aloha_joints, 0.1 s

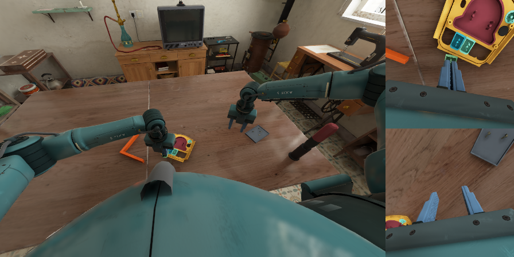R joints 94 53 -121 96 -90 62 74, 460 -304 88, 0 0 -100, -53 -85 0, 48. L joints 64 24 -88 98 -114 85 55, 408 54 64, 0 0 -100, -34 -94 0, 2. Torso joints 417. Base. Camera 104 -15 580, 62 -12 -77, -20 -98 0
[1.125, 0.418, -1.539, 1.716, -1.998, 1.481, 0.961, 0.02, 1.644, 0.928, -2.113, 1.668, -1.570, 1.089, 1.288, 0.44, 0.417, 0.000, 0.000, 0.000]

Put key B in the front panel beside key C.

[1.140, 0.295, -1.558, 1.622, -1.998, 1.475, 0.856, 0.00, 1.644, 0.928, -2.113, 1.668, -1.569, 1.089, 1.288, 0.44, 0.417, 0.000, 0.000, 0.000]
